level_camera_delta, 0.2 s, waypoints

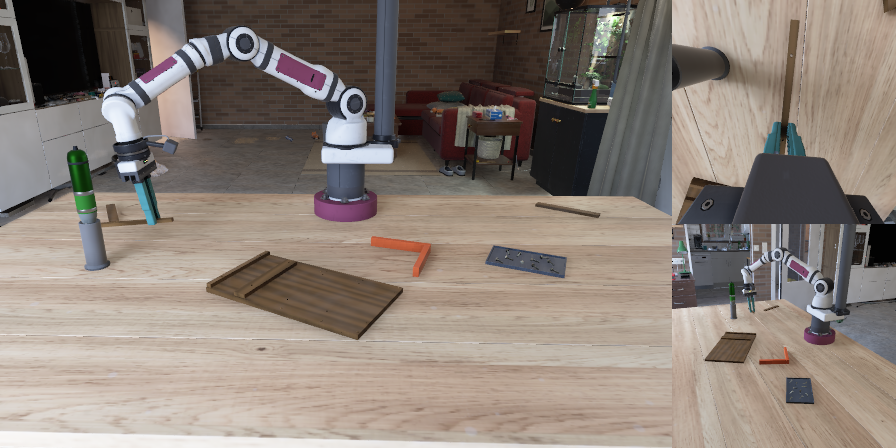R -402 342 989, 12 99 7, 10 -9 99, 9. Camera 410, 0 34 94, 100 0 0

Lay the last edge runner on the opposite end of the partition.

R549495477502489495491
